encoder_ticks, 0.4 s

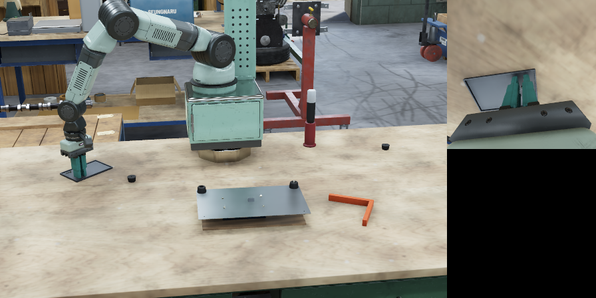R joints 58 62 -20 99 42 27 30, 149 -494 18, 0 0 -100, 69 -72 0, 11. Camera 2013 -197 838, -92 9 -38, 10 99 -2
2706,2755,1826,3173,2521,2350,2392,11

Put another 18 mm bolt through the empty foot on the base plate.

2708,2760,1828,3172,2522,2347,2390,11
